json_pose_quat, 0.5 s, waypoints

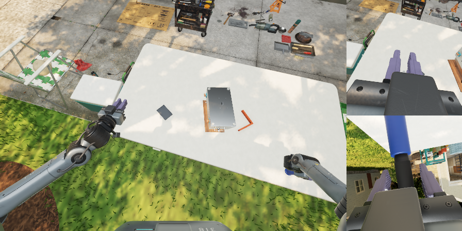R 185 -801 903, -23 -81 -53, 96 -28 0, 60. L 506 247 1187, 89 -16 -42, -18 -98 0, 18. Base. Head 0 69. Camera 216 0 1759, 36 0 -93, 0 -100 0
{"right": {"position": [0.185, -0.801, 0.903], "rotation": [0.291, 0.700, 0.526, -0.386], "gripper": 0.060}, "left": {"position": [0.506, 0.247, 1.187], "rotation": [0.048, 0.839, -0.078, 0.536], "gripper": 0.018}, "base": [0.000, 0.000, 0.000], "head": [0.001, 1.200]}

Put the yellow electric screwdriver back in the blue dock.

{"right": {"position": [0.193, -0.772, 0.909], "rotation": [0.291, 0.700, 0.526, -0.385]}, "head": [0.000, 1.200]}
